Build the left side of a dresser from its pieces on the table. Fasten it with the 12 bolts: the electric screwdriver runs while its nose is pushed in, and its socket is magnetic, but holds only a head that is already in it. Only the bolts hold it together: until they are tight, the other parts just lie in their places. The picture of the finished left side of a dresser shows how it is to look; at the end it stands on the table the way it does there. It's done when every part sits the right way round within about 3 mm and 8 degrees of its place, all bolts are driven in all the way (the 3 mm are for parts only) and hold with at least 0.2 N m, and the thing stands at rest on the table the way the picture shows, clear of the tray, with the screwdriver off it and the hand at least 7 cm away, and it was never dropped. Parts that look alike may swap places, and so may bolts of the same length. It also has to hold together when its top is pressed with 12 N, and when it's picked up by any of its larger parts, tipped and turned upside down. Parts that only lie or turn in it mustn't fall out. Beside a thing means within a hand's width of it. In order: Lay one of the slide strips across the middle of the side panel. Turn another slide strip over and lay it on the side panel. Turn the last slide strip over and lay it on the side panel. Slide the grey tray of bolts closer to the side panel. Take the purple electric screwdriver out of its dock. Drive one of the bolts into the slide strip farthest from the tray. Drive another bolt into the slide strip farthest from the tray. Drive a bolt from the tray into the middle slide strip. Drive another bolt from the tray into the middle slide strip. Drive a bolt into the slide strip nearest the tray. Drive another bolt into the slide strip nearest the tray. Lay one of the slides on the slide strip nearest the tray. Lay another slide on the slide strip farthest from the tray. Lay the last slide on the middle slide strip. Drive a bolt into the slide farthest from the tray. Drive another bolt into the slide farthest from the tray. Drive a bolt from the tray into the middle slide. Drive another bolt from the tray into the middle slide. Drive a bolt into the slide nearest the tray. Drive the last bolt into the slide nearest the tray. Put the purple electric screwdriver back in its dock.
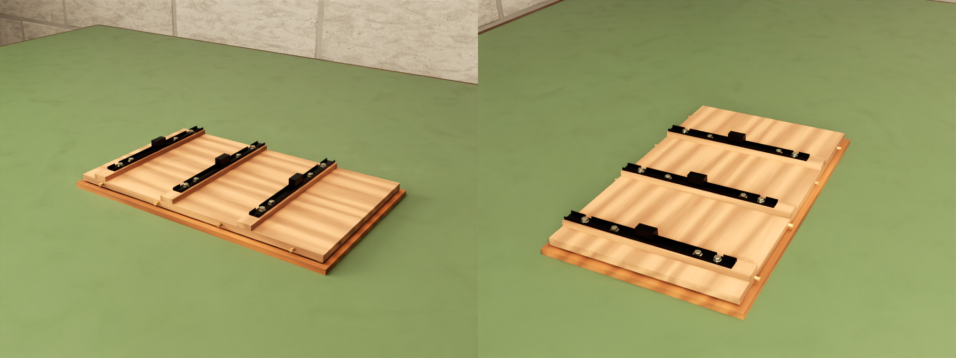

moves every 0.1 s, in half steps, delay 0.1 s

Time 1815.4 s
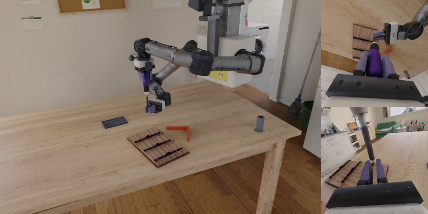C526 R471663567445498416416502555013e476662684 L471618566498600496579504561034e539583524

L516482479
R498500499500500500515 L524494466
R497500500498502496500 L535510446e539504449
R493502499498504493500 L546524432
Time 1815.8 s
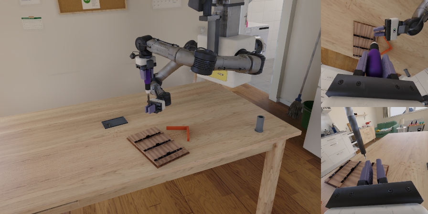C526 R471663567445498416416502555013e476662684 L475615561498600496579504561034e544582517

R486506502497506488500 L552534424
R479506504496510479500 L553538422
R474510508494514472500 L555540423e565524436
R472512506493514469500 L556538425
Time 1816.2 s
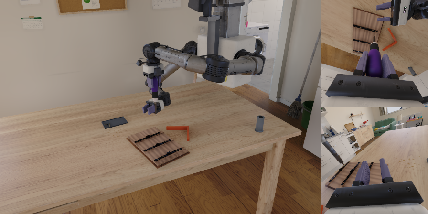C526 R468664567440503420421513559028e476663684 L486623544498600496579504561034e557588503

R469512507493516469500 L557536423
R465514509493516467500 L555536423
R467514507493516467500 L553538425
R469512507493516467500 L552540427e572520462
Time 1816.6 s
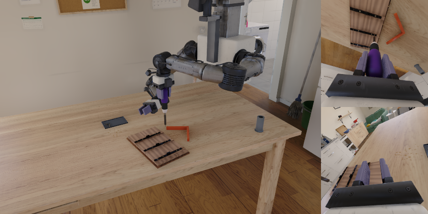C526 R461667569434514426434535566028e477665683 L498631528498600496579504561034e573594492

R468512508493518467500e496500492 L554538428
R468512508495516468500 L551532431
R467510507493516469500 L540530445
R469514507493516467500 L529534462
